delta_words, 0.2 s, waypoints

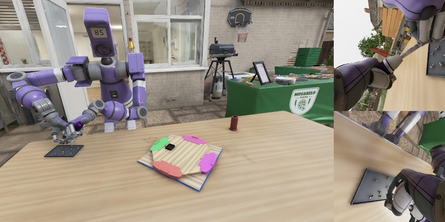R -543 419 660, 25 62 -75, 62 49 61, 0, tips 19 39 106, 20 52 108, 6 44 67, -10 41 59. L -422 367 589, 26 69 -68, 64 40 65, 0, tips 36 -65 102, 19 -36 71, 5 -35 70, -9 -31 65. Base. Camera 464, -1 36 93, 100 3 0

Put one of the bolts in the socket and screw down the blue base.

R left 1 up 2 away 1 tipaway 3 ccw 2 tipright 1t499503499i499498498m500500501r500500500 L left 2 up 2 near 2 tipnear 2 cw 2 tipleft 1t498492495i501493484m499490485r498487488 B500500500
